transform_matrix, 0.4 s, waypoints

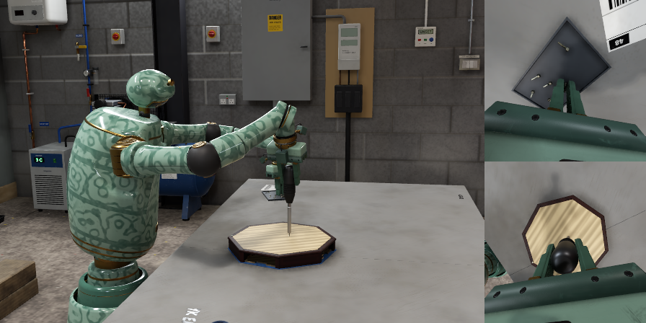R 605 -241 978, 12 23 -96, 87 -50 -1, 36. L 633 412 775, 1 -1 -100, 80 59 0, 7. Base. Camera 417 -1952 1373, 3 98 -19, 100 -3 -2
right matrix: 0.481 0.868 0.123 0.605 0.836 -0.496 0.234 -0.241 0.264 -0.010 -0.964 0.978; gripper: 0.036
left matrix: -0.594 0.805 0.009 0.633 0.805 0.594 -0.012 0.412 -0.015 0.001 -1.000 0.775; gripper: 0.007
base: 0.000 0.000 0.000

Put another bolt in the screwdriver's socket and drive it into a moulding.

right matrix: 0.478 0.868 0.132 0.604 0.837 -0.496 0.229 -0.241 0.264 0.000 -0.964 0.973; gripper: 0.026
left matrix: -0.593 0.805 0.008 0.633 0.805 0.593 -0.012 0.413 -0.014 0.000 -1.000 0.774; gripper: 0.009
